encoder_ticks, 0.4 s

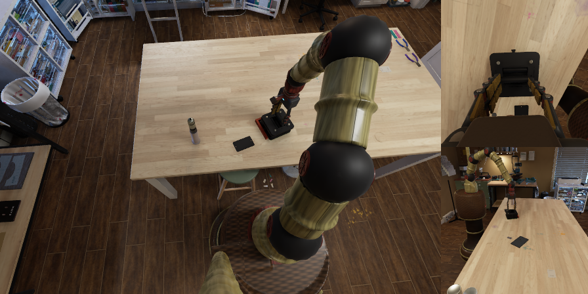R joints 17 26 33 88 0 33 54, 580 -172 117, -1 0 -100, -95 -32 1, 67. Torso joints 271. Base. Camera 39 183 980, 41 -4 -91, -9 -100 0
2246,2344,2425,3047,2045,2421,2667,67,271,0,0,2048

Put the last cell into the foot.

2248,2347,2427,3046,2046,2418,2670,58,271,0,0,2048
